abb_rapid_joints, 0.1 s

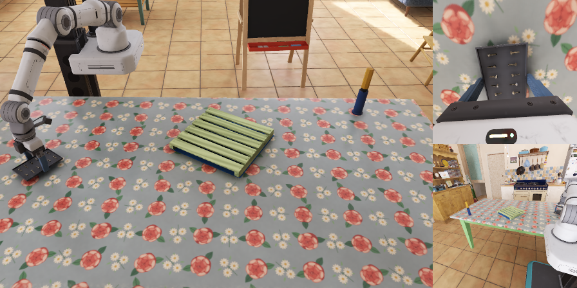R joints 102 69 56 0 54 24, -88 -697 787, -1 0 -100, 82 -58 0, 96. Torso joints 517. Base. Camera 588 -1650 1672, -1 77 -64, 100 1 0
MoveAbsJ [101.7,69.1,56.3,0.0,54.5,23.8], vmax, fine, tool0;
g_MoveTo 95.8;
Set_torso [517.3];
Set_base [0.0,0.0,0.0];

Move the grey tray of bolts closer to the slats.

MoveAbsJ [100.6,63.7,63.3,0.0,53.0,25.2], vmax, fine, tool0;
g_MoveTo 78.0;
Set_base [-0.1,0.0,0.0];
